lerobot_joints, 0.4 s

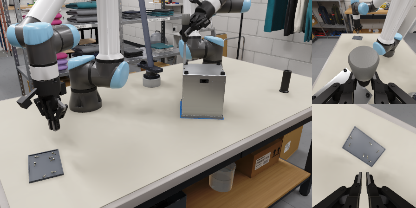R joints -54 -3 128 124 90 -166, 403 -662 128, -1 1 -100, -93 -38 1, 10. L joints 25 -13 125 143 42 -51, 324 -47 342, 0 -82 -57, -100 0 0, 29. Camera 1220 -866 521, -74 54 -39, 59 81 0
{"right_j1.pos": -53.9, "right_j2.pos": -3.4, "right_j3.pos": 127.6, "right_j4.pos": 124.3, "right_j5.pos": 90.0, "right_j6.pos": -166.1, "right_grip.pos": 12, "left_j1.pos": 24.8, "left_j2.pos": -13.0, "left_j3.pos": 125.3, "left_j4.pos": 143.3, "left_j5.pos": 42.0, "left_j6.pos": -51.1, "left_grip.pos": 34}

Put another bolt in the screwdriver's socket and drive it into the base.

{"right_j1.pos": -53.8, "right_j2.pos": -3.3, "right_j3.pos": 127.4, "right_j4.pos": 124.0, "right_j5.pos": 90.1, "right_j6.pos": -166.0, "right_grip.pos": 12, "left_j1.pos": 24.8, "left_j2.pos": -13.1, "left_j3.pos": 125.6, "left_j4.pos": 143.4, "left_j5.pos": 41.9, "left_j6.pos": -51.1, "left_grip.pos": 22}
